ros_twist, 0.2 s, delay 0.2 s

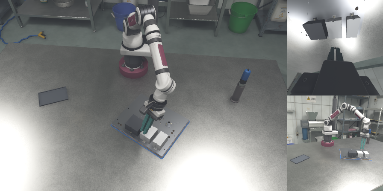R 496 114 121, 22 -29 -93, 68 73 -6, 6. Camera 1034 167 965, -65 -7 -76, -10 99 0

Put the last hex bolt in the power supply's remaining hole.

twist: {linear: {x: 0.059, y: 0.061, z: -0.072}, angular: {x: 0.62, y: 0.52, z: 0.29}}
gripper: {position: 0.000}
